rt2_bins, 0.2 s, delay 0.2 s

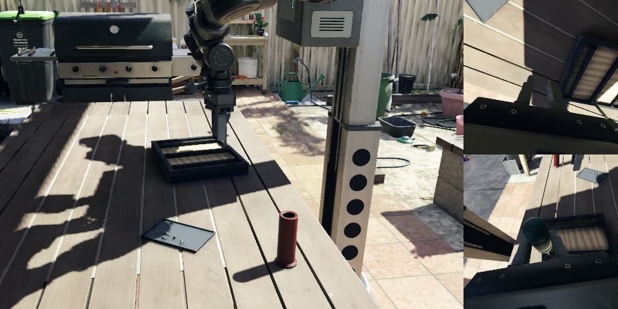R 324 1 201, -30 72 -63, 92 38 0, 36. L 368 281 181, 0 0 -100, 25 -97 0, 28. Base. Camera 453 1439 543, -10 -93 -34, -99 10 2

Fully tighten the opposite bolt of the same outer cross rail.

0 128 128 130 128 128 127 254 128 128 128 128 128 128 189 128 128 128
